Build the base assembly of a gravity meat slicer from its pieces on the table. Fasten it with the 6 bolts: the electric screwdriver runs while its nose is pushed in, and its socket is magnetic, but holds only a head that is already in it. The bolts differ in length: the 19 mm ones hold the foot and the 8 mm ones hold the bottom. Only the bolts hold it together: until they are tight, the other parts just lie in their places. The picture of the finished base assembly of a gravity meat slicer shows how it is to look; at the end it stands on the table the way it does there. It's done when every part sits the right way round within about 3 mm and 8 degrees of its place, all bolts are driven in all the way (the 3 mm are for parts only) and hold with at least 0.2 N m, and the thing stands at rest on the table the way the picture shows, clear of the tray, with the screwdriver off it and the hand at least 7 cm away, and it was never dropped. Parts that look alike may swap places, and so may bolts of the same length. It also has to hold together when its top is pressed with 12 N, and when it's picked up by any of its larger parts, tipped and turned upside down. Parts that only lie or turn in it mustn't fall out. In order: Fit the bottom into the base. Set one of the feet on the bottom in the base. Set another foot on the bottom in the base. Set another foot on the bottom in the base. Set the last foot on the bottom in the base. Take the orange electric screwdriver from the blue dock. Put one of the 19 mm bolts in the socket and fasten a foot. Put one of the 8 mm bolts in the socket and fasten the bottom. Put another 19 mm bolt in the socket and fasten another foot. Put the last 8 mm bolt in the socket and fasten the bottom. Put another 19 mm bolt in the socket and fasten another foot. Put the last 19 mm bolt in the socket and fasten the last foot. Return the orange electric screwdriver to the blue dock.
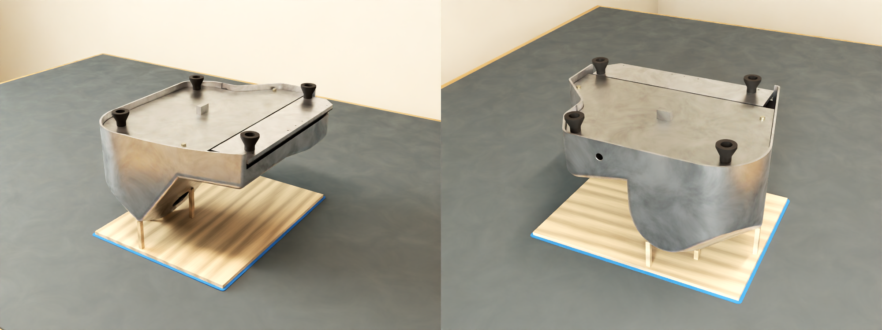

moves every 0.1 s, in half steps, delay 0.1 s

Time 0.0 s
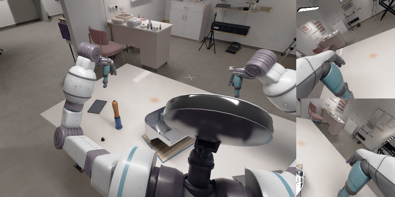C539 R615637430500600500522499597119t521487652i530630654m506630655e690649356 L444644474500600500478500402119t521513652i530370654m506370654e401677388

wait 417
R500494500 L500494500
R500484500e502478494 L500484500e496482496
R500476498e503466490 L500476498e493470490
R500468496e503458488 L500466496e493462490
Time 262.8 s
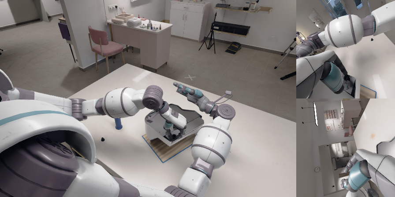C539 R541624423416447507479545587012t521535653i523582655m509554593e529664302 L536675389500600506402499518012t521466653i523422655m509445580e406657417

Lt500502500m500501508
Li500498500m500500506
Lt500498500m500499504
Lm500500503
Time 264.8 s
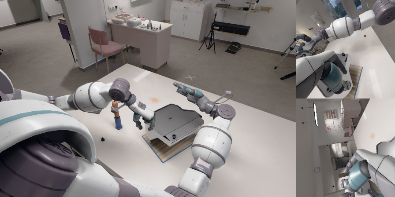C539 R541624423416447507479545587012t521535653i523582655m509554593e529664302 L496673400500600504401500517014t521466653i523418655m508446593e369657425

L406540528498500500500
L406538528498498500500
L406538528498498502500
L405540526
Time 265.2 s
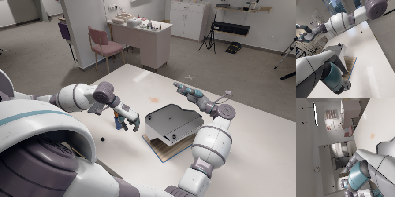C539 R541624423416447507479545587012t521535653i523582655m509554593e529664302 L476682406500600503401500516014t521466653i523418655m508446593e344654423

L405542526498500500500
L405542526
L408542528498498500500
L410544528
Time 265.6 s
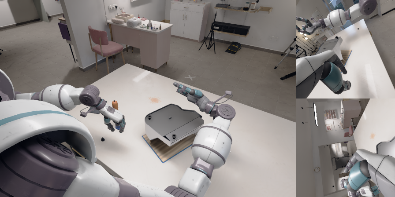C539 R541624423416447507479545587012t521535653i523582655m509554593e529664302 L455690411500600502401500516014t521466653i523418655m508446593e319645420

L418548527498500502500
L425552525
L439552520498500500500
L451548517
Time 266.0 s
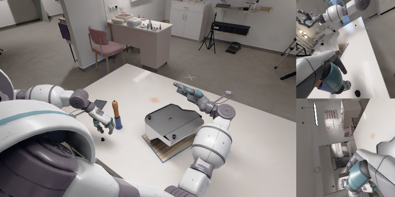C539 R541624423416447507479545587012t521535653i523582655m509554593e529664302 L438701417500600501401499515014t521466653i523418655m508446593e302633417

L465542510
L478534507
L488526503
L496520500
